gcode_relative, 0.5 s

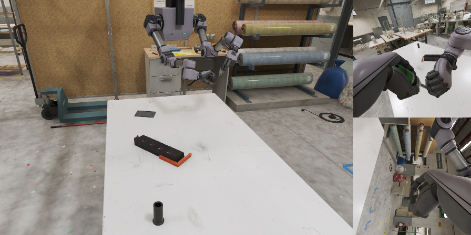R 646 3 273, 55 66 -51, -65 72 24, 0, tips 15 40 108, 21 51 110, 5 45 64, -12 42 57, -28 40 52. L 648 49 380, -11 -42 -90, -86 50 -12, 28, tips 14 -25 124, 22 -67 125, 5 -67 125, -12 -43 56, -28 -40 51. Base. Camera 1965 -1000 831, -79 42 -45, 46 89 2

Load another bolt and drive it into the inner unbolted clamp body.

T1 G91 G1 X0.0 Y0.0 Z0.0 A0.0 B0.0 C0.0 S0.4
T1 M100 (thumb) -0.7 -1.8 0.8
T1 M100 (index) 0.0 1.0 0.0
T1 M100 (middle) 0.0 -0.1 1.4
T1 M100 (ring) -0.1 -1.0 2.1
T1 M100 (little) -0.2 -0.1 1.1
T2 G91 G1 X0.1 Y-1.1 Z-0.9 A0.1 B-2.0 C-5.0 S12.5
